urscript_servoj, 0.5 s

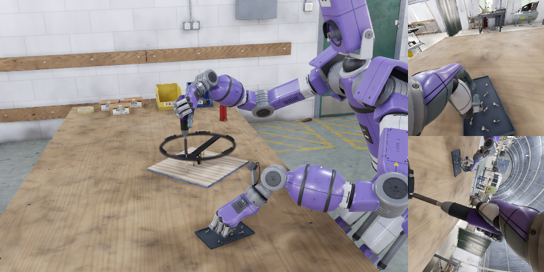R joints 86 32 -29 84 81 -55 -104, 711 -129 266, 91 17 -38, -19 98 -2, 0, tips 65 96 79, 21 40 87, 5 33 77, -11 27 63. L joints 55 46 -30 100 32 -59 66, 596 249 20, 18 -38 -90, -90 -43 0, 5, tips 17 -32 106, 18 -61 108, 6 -44 74, -10 -40 66. Torso joints 361. Base. Camera 765 1236 646, -12 -94 -32, -99 14 -4
servoj([1.4962, 0.5615, -0.5015, 1.4648, 1.4084, -0.9557, -1.8117]) # right
rq_move(255) # right
set_thumb([0.065, 0.096, 0.079]) # right
set_index([0.021, 0.040, 0.087]) # right
set_middle([0.005, 0.033, 0.077]) # right
set_ring([-0.011, 0.027, 0.063]) # right
servoj([0.9686, 0.7976, -0.5151, 1.7443, 0.5592, -1.0248, 1.1552]) # left
rq_move(242) # left
set_thumb([0.017, -0.032, 0.106]) # left
set_index([0.018, -0.061, 0.108]) # left
set_middle([0.006, -0.044, 0.074]) # left
set_ring([-0.010, -0.040, 0.066]) # left
set_torso([0.361])
set_base([0.000, 0.000, 0.0000])

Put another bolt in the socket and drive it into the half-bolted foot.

servoj([1.4957, 0.5628, -0.5018, 1.4614, 1.4103, -0.9593, -1.8124]) # right
set_thumb([0.064, 0.096, 0.080]) # right
set_index([0.021, 0.039, 0.079]) # right
set_middle([0.005, 0.036, 0.069]) # right
set_ring([-0.011, 0.030, 0.057]) # right
servoj([0.9693, 0.7971, -0.5152, 1.7442, 0.5590, -1.0258, 1.1552]) # left
set_index([0.018, -0.060, 0.108]) # left
set_base([0.000, 0.000, 0.0001])
